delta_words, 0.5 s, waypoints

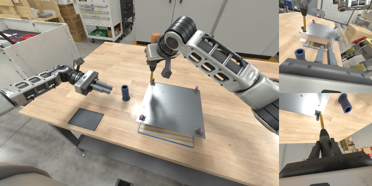R 60 257 442, -20 74 65, -96 -1 -29, 34. L -136 347 357, 94 25 -23, -24 0 -97, 13. Base. Head 16 46. Camera 508, 0 72 70, 100 0 0

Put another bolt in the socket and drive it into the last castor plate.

R left 1 down 2 tipaway 0 close 34 L right 0 tipaway 0 B500500500 E501500
